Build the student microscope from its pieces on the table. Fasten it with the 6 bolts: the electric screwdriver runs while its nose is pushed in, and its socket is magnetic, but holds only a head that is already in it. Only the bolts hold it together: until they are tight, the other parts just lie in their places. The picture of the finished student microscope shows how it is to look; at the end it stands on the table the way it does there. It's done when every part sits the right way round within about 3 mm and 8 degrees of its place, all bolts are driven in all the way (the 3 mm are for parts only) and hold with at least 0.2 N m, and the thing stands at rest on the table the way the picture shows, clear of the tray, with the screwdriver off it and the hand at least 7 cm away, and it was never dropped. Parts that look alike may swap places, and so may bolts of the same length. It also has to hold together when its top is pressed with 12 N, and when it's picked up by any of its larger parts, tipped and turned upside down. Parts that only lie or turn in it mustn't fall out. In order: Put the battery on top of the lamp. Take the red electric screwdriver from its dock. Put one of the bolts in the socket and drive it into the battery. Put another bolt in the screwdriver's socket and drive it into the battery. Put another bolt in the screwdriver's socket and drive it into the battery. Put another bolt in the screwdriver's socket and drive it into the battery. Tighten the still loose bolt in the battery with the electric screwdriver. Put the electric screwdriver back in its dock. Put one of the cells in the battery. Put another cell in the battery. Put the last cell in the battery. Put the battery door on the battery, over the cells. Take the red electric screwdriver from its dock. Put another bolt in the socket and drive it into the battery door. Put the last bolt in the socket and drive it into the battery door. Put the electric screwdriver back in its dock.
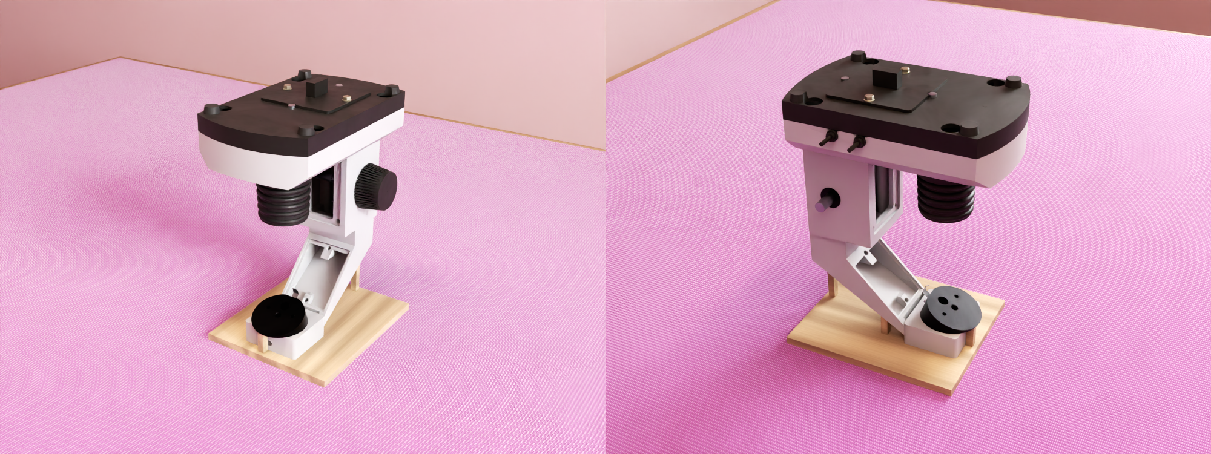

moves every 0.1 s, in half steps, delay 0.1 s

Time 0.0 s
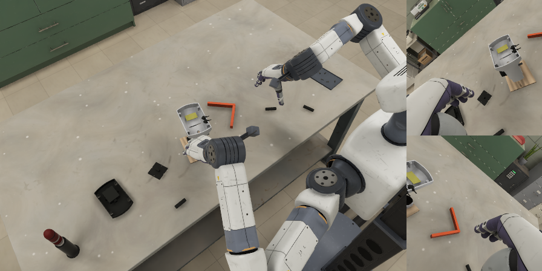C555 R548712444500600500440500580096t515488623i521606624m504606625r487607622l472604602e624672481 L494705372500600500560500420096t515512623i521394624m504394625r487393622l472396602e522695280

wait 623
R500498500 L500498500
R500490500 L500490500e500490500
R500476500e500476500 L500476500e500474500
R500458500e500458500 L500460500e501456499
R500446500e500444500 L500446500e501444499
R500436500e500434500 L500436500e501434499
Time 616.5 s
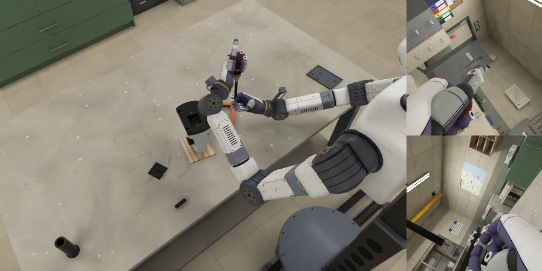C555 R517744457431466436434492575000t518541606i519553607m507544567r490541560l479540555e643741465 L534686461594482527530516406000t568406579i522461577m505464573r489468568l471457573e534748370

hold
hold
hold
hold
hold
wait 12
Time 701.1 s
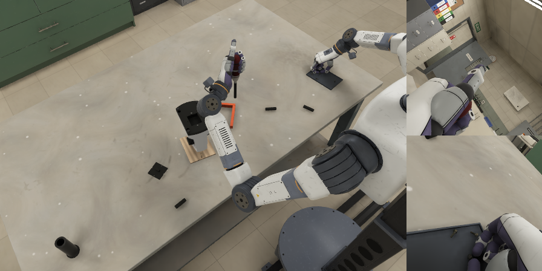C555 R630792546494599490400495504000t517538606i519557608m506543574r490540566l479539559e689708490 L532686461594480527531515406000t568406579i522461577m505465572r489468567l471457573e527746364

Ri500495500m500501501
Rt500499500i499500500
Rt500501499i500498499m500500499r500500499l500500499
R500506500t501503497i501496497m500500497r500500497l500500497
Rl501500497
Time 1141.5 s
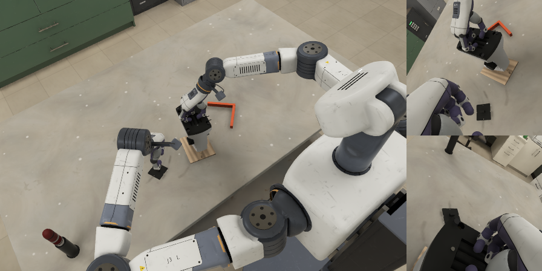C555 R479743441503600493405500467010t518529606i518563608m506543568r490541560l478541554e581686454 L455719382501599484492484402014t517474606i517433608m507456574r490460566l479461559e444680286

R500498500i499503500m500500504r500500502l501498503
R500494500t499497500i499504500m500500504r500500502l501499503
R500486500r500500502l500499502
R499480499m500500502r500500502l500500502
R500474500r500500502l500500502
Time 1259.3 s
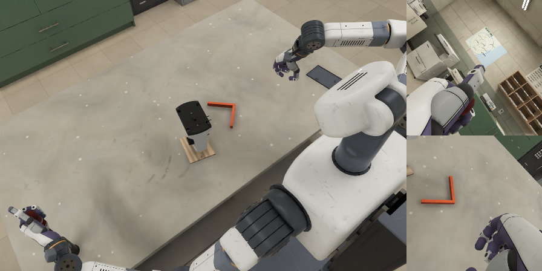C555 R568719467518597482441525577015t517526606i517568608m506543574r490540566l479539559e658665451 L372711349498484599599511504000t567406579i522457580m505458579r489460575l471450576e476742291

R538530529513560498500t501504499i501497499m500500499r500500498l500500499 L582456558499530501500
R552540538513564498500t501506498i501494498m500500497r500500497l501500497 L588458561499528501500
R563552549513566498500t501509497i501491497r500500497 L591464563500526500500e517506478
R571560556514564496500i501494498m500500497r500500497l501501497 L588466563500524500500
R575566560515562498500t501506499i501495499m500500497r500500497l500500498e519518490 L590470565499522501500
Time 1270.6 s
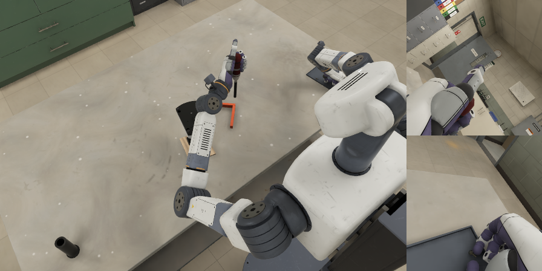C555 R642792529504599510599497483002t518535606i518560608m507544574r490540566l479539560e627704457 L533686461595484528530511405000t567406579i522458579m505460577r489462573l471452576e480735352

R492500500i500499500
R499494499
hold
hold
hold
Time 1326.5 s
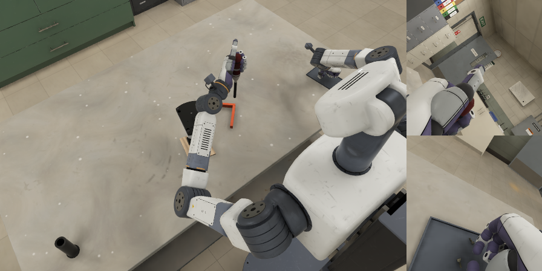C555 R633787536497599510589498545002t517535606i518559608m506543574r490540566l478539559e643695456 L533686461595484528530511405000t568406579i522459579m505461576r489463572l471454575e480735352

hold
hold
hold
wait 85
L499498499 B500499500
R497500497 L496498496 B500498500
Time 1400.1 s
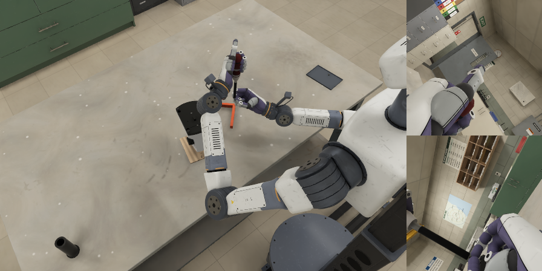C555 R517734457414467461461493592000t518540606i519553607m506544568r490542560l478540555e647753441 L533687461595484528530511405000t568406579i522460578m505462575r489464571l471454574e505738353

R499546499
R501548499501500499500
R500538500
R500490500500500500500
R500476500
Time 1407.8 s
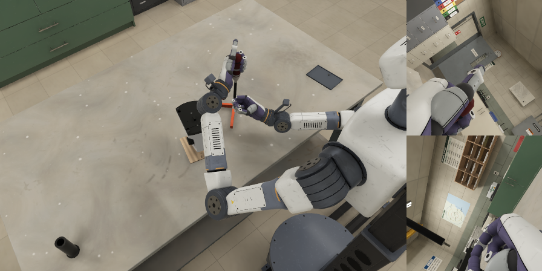C555 R517744457414467461461493592000t518541606i519552607m506544568r490542560l478540555e646752442 L533687461595484528530511405000t568406579i522460578m505462575r489464571l471454574e505738353

hold
hold
hold
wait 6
R499502499501498496500 L494496497500496500500
R497508500504494487500 L485490492500490500500
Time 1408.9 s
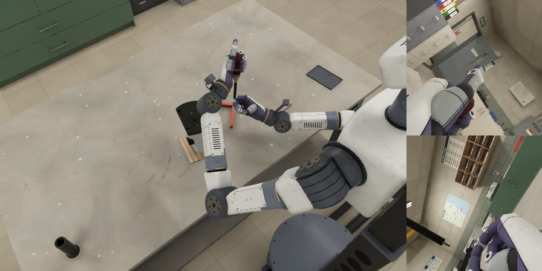C555 R517744457414468460460493592000t518541606i519552607m506544568r490542560l478540555e646752442 L533686461595484528530511405000t568406579i522460578m505462575r489464571l471454574e505738352

R489506498508488473500 L465486485501482501500
R478500494512484460500 L445486477501476501500
R467486486514480448500 L422492473500474500500
R458476475514476443500 L409496469500474500500
R452466467514474440500e444492503 L401500470500476500500
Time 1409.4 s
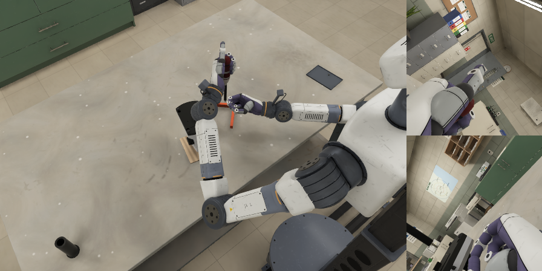C555 R511744454415501447447501585000t518541606i519552607m506544568r490542560l478540555e645750445 L519684456588483545547511412000t568406579i522460578m505462575r489464571l471454574e502736343

R450462463514476440500 L401502470501476501500
R454462464512478438500 L402504471501476501500
R462466468510478441500 L404506470503476500500
R475474477509480449500e427432558 L406512469501476499500m500499494
R488488486508484461500 L415518472500474500500
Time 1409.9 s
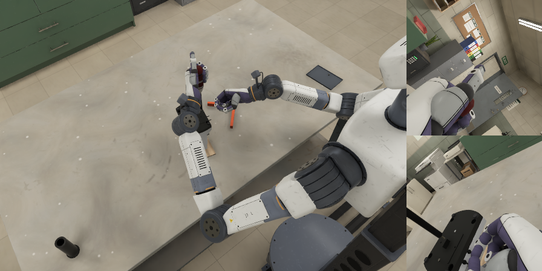C555 R501738445437541435437522575000t518541606i519552607m506544568r490542560l478540555e626741453 L494686450577482561563512424000t568406579i522460578m505462575r489464571l471454574e502736335

R497494494504490474500 L434524478500476500500
L458526484501482501500
L478520491500490500500
R500500500 L493512496500494500500
hold
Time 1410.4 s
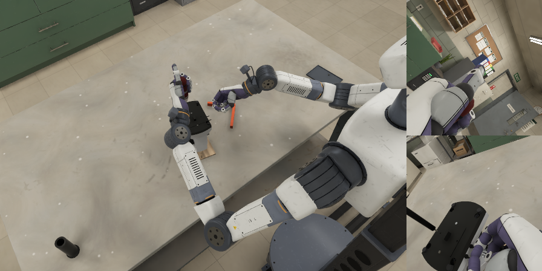C555 R501737445445549433437527572000t518541606i519552607m506544568r490542560l478540555e622736457 L484691447568482571573512433000t568406579i522460578m505462575r489464571l471454574e505738331

hold
hold
hold
hold
hold
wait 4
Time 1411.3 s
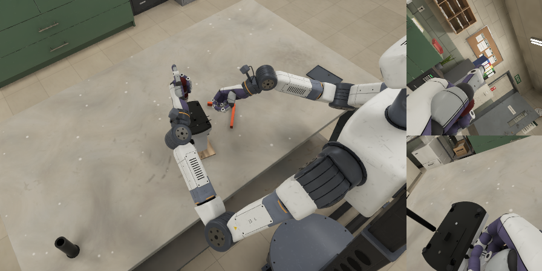C555 R501737445445549433437527572000t518541606i519552607m506544568r490542560l478540555e622736457 L484691447568482571573512433000t568406579i522460578m505462575r489464571l471454574e505739331

hold
hold
hold
hold
hold
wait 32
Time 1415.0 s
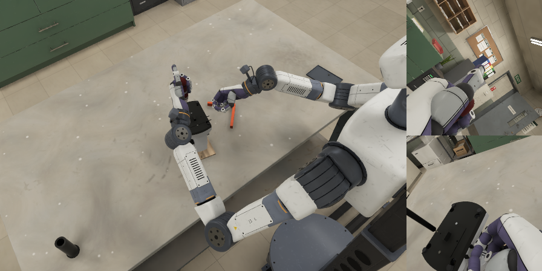C555 R501737445445549433437527572000t518541606i519552607m506544568r490542560l478540555e622736457 L484691447568482571573512433000t568406579i522460578m505462575r489464571l471455574e505739331

hold
hold
hold
hold
hold
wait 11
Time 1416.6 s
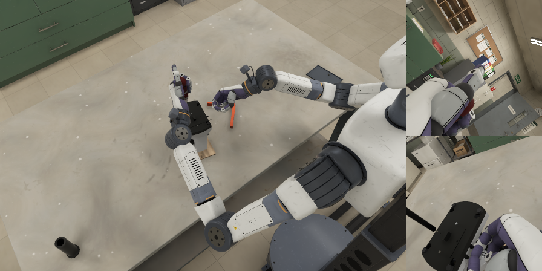C555 R501737445445549433437527572000t518541606i519552607m506544568r490542560l478540555e622736457 L484691447568482571573512433000t568406579i522460578m505462575r489464571l471455574e505739331

hold
hold
hold
hold
hold
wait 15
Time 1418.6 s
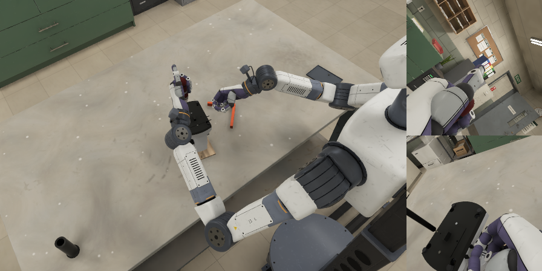C555 R501737445445549433437527572000t518541606i519552607m506544568r490542560l478540555e622736457 L484691447568482571573512433000t568406579i522460578m505462575r489464571l471455574e505739331

hold
hold
hold
hold
hold
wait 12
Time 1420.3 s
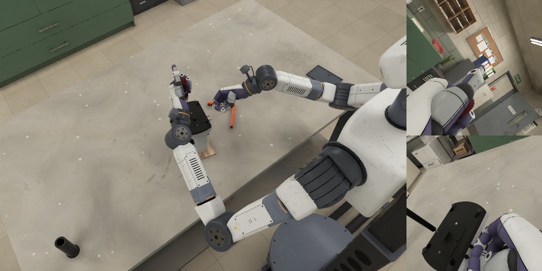C555 R501737445445549433437527572000t518541606i519552607m506544568r490542560l478540555e622736457 L484691447568482571573512433000t568406579i522460578m505462575r489464571l471455574e505739331

hold
hold
hold
hold
hold
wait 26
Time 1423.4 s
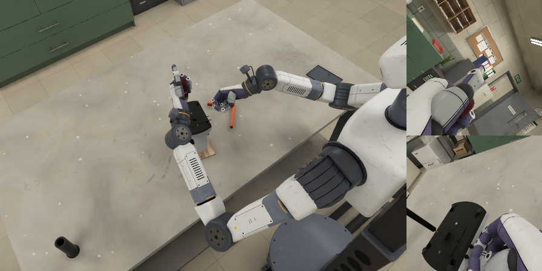C555 R501737445445549433437527572000t518541606i519552607m506544568r490542560l478540555e622736457 L484691447568482571573512433000t568406579i522460578m505462575r489464571l471455574e505739331

hold
hold
hold
hold
hold
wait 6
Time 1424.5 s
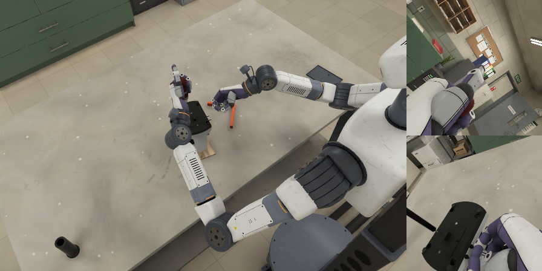C555 R501737445445549433437527572000t518541606i519552607m506544568r490542560l478540555e622736457 L484691447568482571573512433000t568406579i522460578m505462575r489464571l471455574e505739331

hold
hold
hold
hold
hold
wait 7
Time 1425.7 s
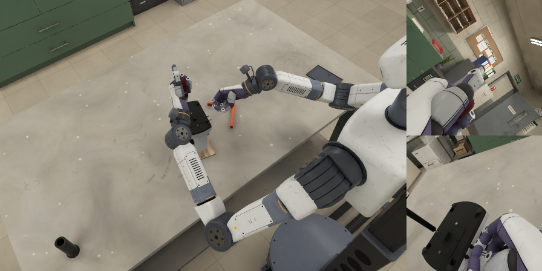C555 R501737445445549433437527572000t518541606i519552607m506544568r490542560l478540555e622736457 L484691447568482571573512433000t568406579i522460578m505462575r489464571l471455574e505739331

hold
hold
hold
hold
hold
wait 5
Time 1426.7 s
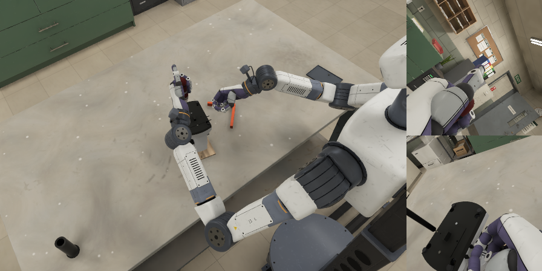C555 R501737445445549433437527572000t518541606i519552607m506544568r490542560l478540555e622736457 L484691447568482571573512433000t568406579i522460578m505462575r489464571l471455574e505739331

hold
hold
hold
hold
hold
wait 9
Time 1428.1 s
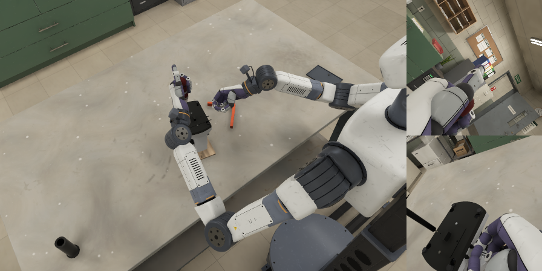C555 R501737445445549433437527572000t518541606i519552607m506544568r490542560l478540555e622736457 L484691447568482571573512433000t568406579i522460578m505462575r489464571l471455574e505739331

hold
hold
hold
hold
hold
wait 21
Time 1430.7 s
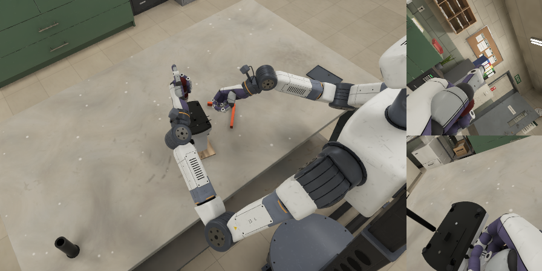C555 R501737445445549433437527572000t518541606i519552607m506544568r490542560l478540555e622736457 L484691447568482571573512433000t568406579i522460578m505462575r489464571l471455574e505739331

hold
hold
hold
hold
hold
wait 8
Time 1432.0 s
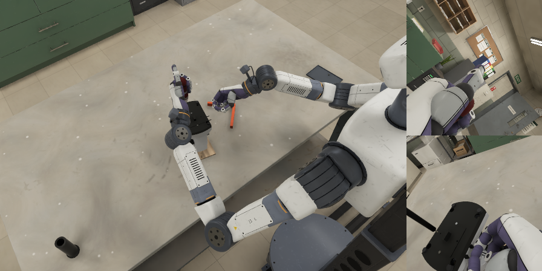C555 R501737445445549433437527572000t518541606i519552607m506544568r490542560l478540555e622736457 L484691447568482571573512433000t568406579i522460578m505462575r489464571l471455574e505739331

hold
hold
hold
hold
hold
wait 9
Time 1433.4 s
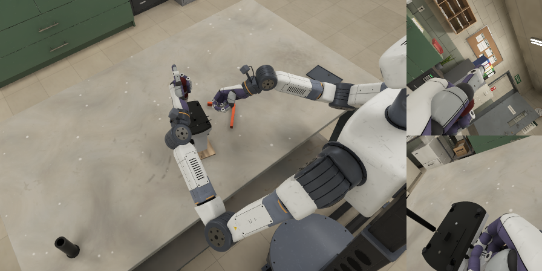C555 R501737445445549433437527572000t518541606i519552607m506544568r490542560l478540555e622736457 L484691447568482571573512433000t568406579i522460578m505462575r489464571l471455574e505739331

hold
hold
hold
hold
hold
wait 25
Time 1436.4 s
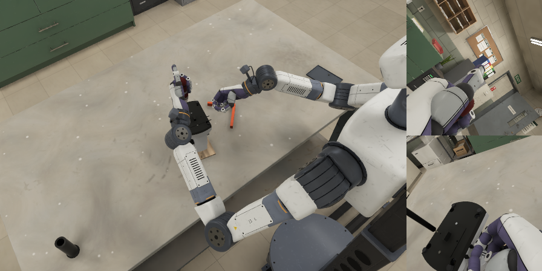C555 R501737445445549433437527572000t518541606i519552607m506544568r490542560l478540555e622736457 L484691447568482571573512433000t568406579i522460578m505462575r489464571l471455574e505739331

hold
hold
hold
hold
hold
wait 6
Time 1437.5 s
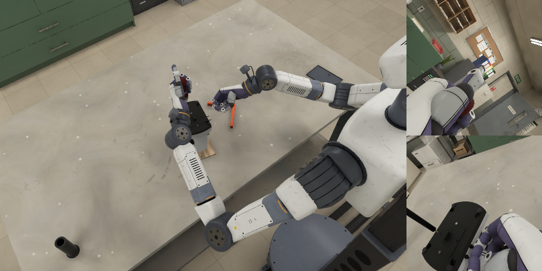C555 R501737445445549433437527572000t518541606i519552607m506544568r490542560l478540555e622736457 L484691447568482571573512433000t568406579i522460578m505462575r489464571l471455574e505739331

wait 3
L501502501
L503508500
L504512498
hold
L501504499
L500502500
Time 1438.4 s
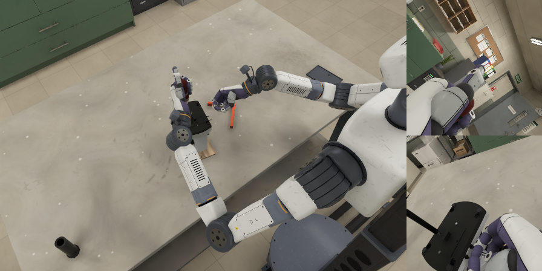C555 R501737445445549433437527572000t518541606i519552607m506544568r490542560l478540555e622736457 L484693447568482571573512433000t568406579i522460578m505462575r489464571l471455574e506740331

hold
L500502500
hold
L500502500
L500504500
hold
L500504500
hold
